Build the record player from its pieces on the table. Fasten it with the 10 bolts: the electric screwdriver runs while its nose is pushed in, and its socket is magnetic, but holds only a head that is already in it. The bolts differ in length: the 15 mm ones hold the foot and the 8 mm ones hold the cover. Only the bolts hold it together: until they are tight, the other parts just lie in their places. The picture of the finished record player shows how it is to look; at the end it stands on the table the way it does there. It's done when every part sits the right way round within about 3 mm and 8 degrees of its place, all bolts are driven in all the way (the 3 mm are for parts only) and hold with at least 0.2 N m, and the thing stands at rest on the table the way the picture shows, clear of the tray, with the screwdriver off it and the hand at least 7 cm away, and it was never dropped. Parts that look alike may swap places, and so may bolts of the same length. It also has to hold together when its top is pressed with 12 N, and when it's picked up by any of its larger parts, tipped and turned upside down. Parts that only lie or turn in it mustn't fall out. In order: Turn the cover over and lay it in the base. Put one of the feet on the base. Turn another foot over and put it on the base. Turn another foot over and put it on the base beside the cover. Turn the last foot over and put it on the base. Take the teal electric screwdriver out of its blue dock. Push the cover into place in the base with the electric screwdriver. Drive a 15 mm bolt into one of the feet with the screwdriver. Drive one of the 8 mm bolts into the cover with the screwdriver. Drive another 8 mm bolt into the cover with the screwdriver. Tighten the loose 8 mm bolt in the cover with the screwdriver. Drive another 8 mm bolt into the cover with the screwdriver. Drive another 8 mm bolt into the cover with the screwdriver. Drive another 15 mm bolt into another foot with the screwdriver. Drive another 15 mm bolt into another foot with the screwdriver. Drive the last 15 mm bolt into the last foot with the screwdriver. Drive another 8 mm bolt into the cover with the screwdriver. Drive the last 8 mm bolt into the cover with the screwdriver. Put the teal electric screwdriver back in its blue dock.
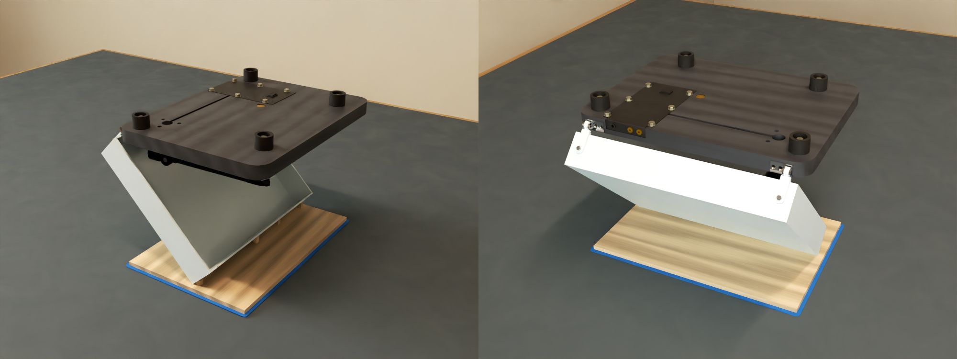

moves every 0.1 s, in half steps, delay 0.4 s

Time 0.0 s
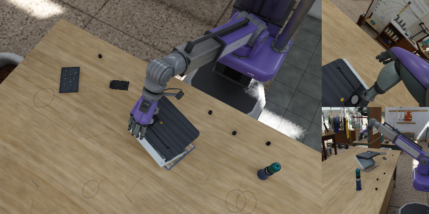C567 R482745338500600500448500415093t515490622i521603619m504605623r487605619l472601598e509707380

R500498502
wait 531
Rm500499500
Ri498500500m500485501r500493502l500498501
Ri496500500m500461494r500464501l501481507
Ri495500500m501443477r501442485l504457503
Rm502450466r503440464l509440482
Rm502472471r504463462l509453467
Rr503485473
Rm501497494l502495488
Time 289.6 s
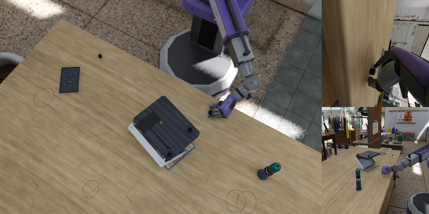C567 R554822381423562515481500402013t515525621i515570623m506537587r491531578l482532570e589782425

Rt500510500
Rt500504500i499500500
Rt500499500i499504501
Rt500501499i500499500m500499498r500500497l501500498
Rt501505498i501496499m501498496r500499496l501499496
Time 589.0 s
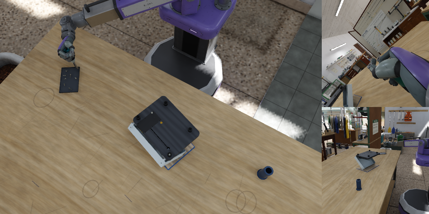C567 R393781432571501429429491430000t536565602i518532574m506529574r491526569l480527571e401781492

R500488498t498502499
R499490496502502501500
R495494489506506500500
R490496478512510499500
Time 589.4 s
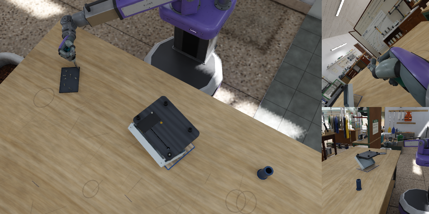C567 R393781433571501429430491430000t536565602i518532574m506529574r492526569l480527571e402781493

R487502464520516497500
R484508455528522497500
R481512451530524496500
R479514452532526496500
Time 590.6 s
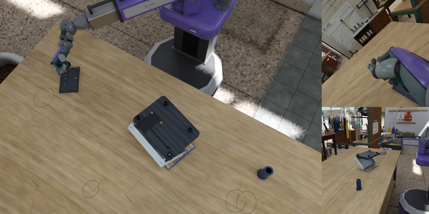C567 R382788413546530416411521459000t536565602i518532574m506529574r492526569l480527571e407769478

R466534480534526497500
R467536484534526497500t499503499
R465536486534526495500
R463536491534526495500
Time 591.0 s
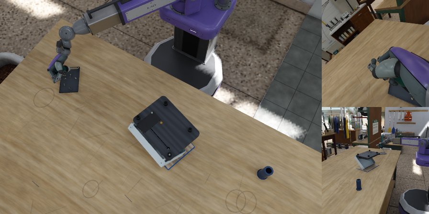C567 R375796407532546418407531481000t536565602i518532574m506529574r492526569l480527571e408765468

R464536495534526495500t499502499
R465540499534526497500
R466540503534526497500
R466542505534526495500
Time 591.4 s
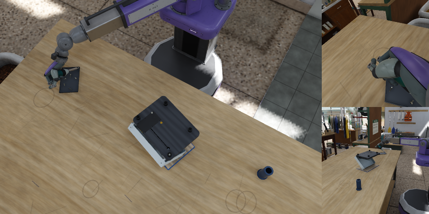C567 R367804404520563425407535504000t536566602i518532574m506529574r492526569l480527571e407764457

R469538508532526496500
R471536509530524496500t498502499
R480526509522516498500
R489516507514508498500
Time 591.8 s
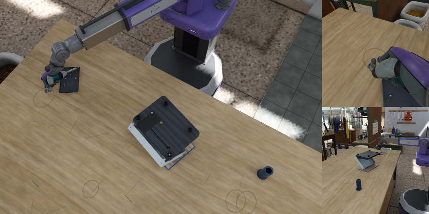C567 R360813405510577437410535528000t536566602i518532574m506529574r492526569l480527571e403764446

R497506505508504498500
hold
Rt498501499
hold
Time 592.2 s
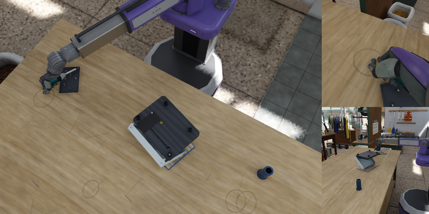C567 R354820406504586449416531544000t536566602i518532574m506529574r492526569l480527571e399767436

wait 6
Rr499503484
Rt499502499
hold
hold
hold
hold
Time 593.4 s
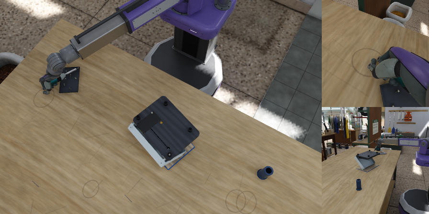C567 R354821407504587451417530546000t536565602i518532574m506529574r492526569l480527571e398768435

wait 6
Rt499501500
hold
hold
hold
hold
Rt498502499
hold
hold
R504498501505500505500
R510500499511498510500
R514502498514496515500
R514502498517496516500
R511502501511496512500
R507502502
R503500505502500501500
R503498505
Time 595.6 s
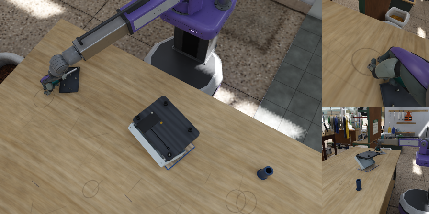C567 R355822406500590456414523546000t536565602i518532574m506529574r492526569l480527571e402769433

R503498505
R503498505t499502499
R503498503499498496500r500503484
R507496502496496491500
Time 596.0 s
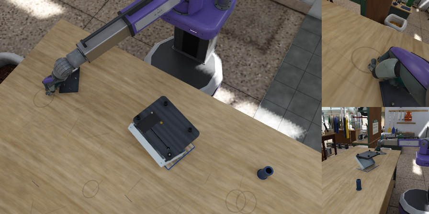C567 R357823407495591460412516546000t536565602i518532574m506529574r492526569l480527571e405771432

R508496500493496489500
R508496500491494488500
R506496500491494488500
R506494500491496488500
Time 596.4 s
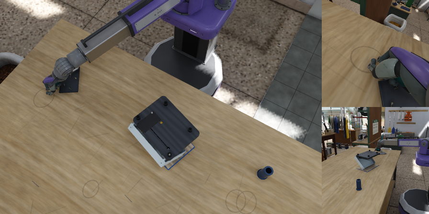C567 R357823407496592460412516545000t536565602i518532574m506529574r492526569l480527571e405771432

R510494498488494485500
R512492497484490479500
R506494500491494490500
R497498505506504507500
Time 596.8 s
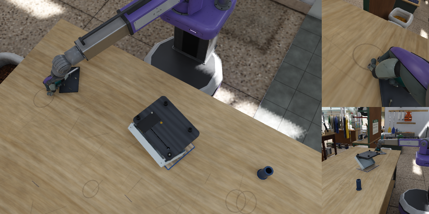C567 R359823407505589455412526541000t536565602i518532574m506529574r492526569l480527571e403770435

R492500508516512521500r499503484
R490500509519514526500
R495496505509506512500
R506496499496496493500
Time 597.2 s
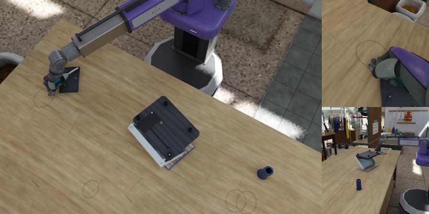C567 R360822406516584449414537534000t536565602i518532574m506529574r492526569l480527571e399768438

R510492498484490479500
R514492497481488476500
R506494500491494488500
R497498505506504507500
